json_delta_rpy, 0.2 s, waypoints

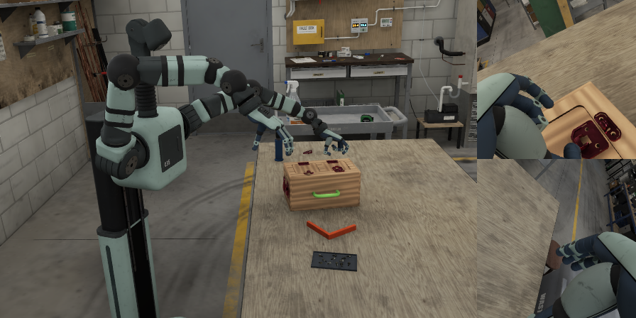R 530 -141 473, 0 0 -100, 100 0 0, 81, tips 13 -10 103, 18 89 104, 3 89 105, -11 90 102. L 565 572 206, 20 -39 -90, -90 -44 -1, 30, tips 13 -10 91, 13 -68 91, 5 -37 62, -9 -34 55. Base. Camera 927 -1288 892, -37 86 -34, 92 38 -5

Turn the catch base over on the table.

{"right": {"position": {"x": 0.4, "y": -0.4, "z": -0.2}, "thumb": {"thumb_x": -0.1, "thumb_y": 0.0, "thumb_z": 0.0}}, "left": {"position": {"x": 0.4, "y": -0.4, "z": 0.0}, "thumb": {"thumb_x": 0.1, "thumb_y": 0.5, "thumb_z": -0.5}, "index": {"index_x": 0.2, "index_y": 0.1, "index_z": 0.0}, "ring": {"ring_x": 0.0, "ring_y": 0.0, "ring_z": 0.1}}, "base": {"forward": -3.1, "left": 8.8, "turn_left": -0.2}}
